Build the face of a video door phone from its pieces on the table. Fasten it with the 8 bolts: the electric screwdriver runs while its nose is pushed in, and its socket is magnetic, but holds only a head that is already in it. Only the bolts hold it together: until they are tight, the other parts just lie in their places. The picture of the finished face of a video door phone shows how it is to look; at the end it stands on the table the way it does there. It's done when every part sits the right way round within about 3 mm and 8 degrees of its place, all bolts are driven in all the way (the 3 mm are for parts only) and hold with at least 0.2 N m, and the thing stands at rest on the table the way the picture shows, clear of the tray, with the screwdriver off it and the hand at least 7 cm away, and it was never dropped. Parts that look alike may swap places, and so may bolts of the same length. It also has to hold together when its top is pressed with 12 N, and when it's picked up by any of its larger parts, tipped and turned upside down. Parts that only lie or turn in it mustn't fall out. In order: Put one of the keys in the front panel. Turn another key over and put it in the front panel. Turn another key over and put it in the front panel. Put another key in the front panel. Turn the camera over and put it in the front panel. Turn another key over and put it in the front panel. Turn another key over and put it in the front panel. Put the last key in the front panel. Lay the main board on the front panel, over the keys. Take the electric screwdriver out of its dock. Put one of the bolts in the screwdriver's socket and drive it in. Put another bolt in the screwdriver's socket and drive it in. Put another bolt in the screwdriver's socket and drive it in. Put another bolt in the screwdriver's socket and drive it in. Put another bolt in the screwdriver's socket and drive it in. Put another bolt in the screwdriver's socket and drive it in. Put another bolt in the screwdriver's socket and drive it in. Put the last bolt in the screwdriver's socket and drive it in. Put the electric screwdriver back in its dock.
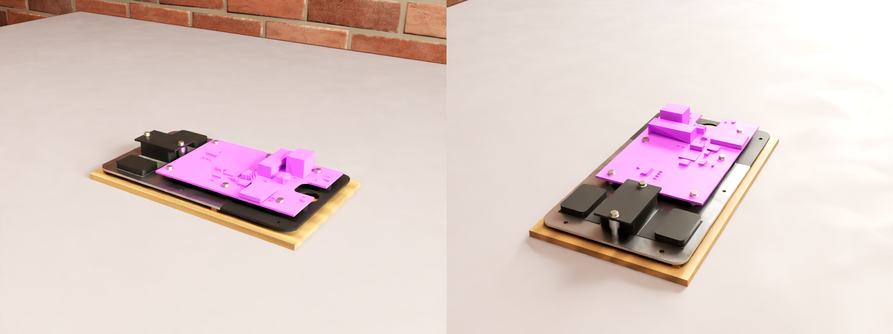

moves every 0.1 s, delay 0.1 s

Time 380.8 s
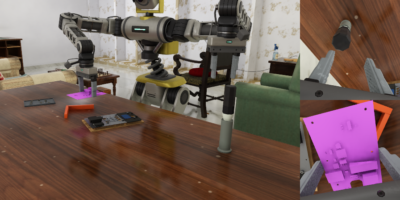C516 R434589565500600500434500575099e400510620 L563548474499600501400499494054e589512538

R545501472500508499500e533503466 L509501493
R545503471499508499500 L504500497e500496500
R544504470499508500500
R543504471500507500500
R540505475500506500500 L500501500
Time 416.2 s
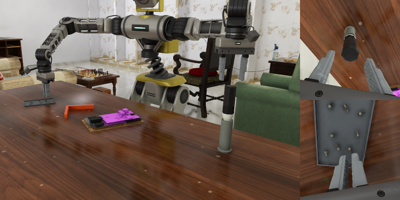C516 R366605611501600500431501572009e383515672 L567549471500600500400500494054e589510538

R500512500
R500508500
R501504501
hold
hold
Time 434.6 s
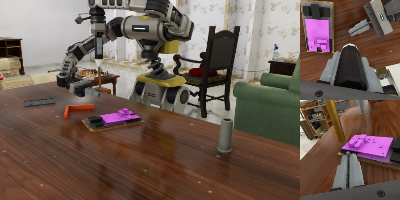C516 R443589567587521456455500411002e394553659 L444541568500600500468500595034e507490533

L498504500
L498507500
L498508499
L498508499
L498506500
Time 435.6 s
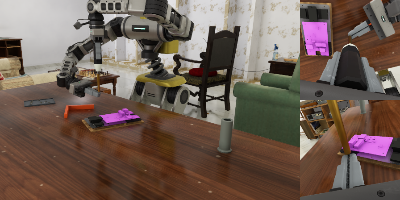C516 R443589567587522456455500411002e394553659 L443546567500600500477500597034e506493532

L501500499500523500500
L500500500500524500500
L500500500500524500500
L500500500500524500500
L500500500500523500500
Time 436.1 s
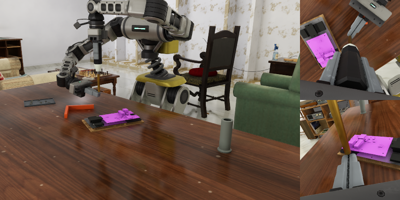C516 R443589567587522456455500411001e394553659 L443547567500600500520500598034e506496531

L501500500500523500500
L501500500500524500500
L501499500500524500500e500500500
L500499501500523500500
L500499501500522499500
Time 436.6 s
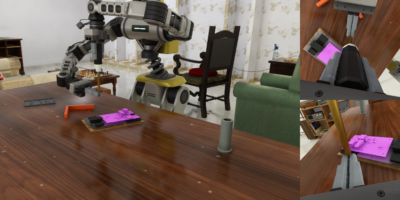C516 R443588567587521456455500411002e394553659 L443547567500600500560500580034e506497531

L500499501500516499500
L500499500500500500500
L501499500500489500500
L501499500501490500500
L500498501
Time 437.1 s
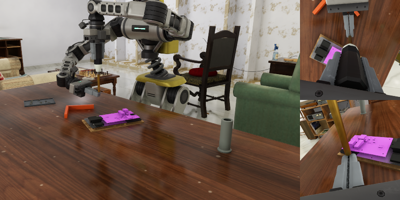C516 R443588567587521456455500411001e394553659 L443547567500600500567500574034e505497531

L500498501500499499500
hold
hold
hold
hold
hold
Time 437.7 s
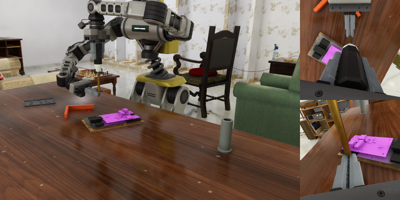C516 R443588567587521456455500411002e394553659 L443547567500600500564500577034e505497531

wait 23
R500501500500500500515
R500501500500500500507
hold
hold
hold
hold
hold
R497499501 L500497500
R492498503500500501500 L500496500
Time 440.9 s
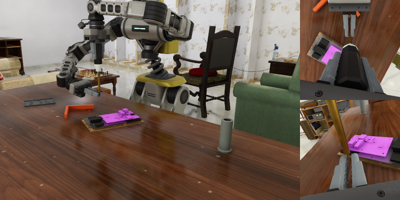C516 R443589567587521456455500411008e394553659 L443547567501600500564500577034e505497531

R483498507500499504500 L501495499
R475499510501498508500 L504495496
R464501511502498513500 L509496490
R455502511503497517500 L514498483
R449504513504496521500e488472500 L520502476
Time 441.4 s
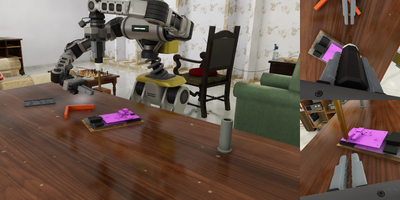C516 R430588571584535459458495409008e389546662 L446545564500600500564500576034e510497529

R447506514505494524500 L526507470
R444507514505494525500 L530510466
R443507513505494525500 L531512464
R443507514505493525500 L530513464
R443506515506493525500 L530513464
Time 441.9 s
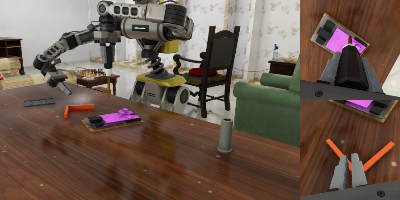C516 R401591579565571471471488405008e385533661 L460550547500600500564500576034e529502522

R443507515506493525500 L527513468
R443507514506492525500 L523513472
R443507513507492524500 L517514480
R444507513507492524500e499487487 L512515486
R447509512507492522500 L506513493e509503500
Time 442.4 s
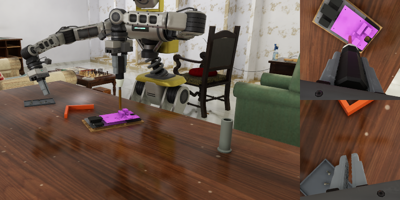C516 R370595587530595488490491401008e384526656 L472558533500600500564500576034e543507520

R451511511506492520500 L503510497
R462511509505494516500 L501506499
R473510506504496512500 L500505500
R485508503502498507500
R494506501501499503500
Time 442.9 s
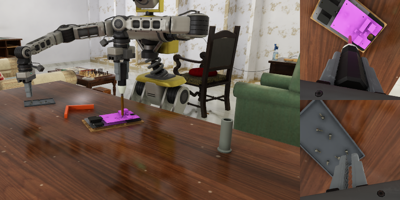C516 R350600592502600499502499400008e385525651 L473563531500600500564500576034e544508520

R498503501
R500501500500500501500
hold
hold
R500500500
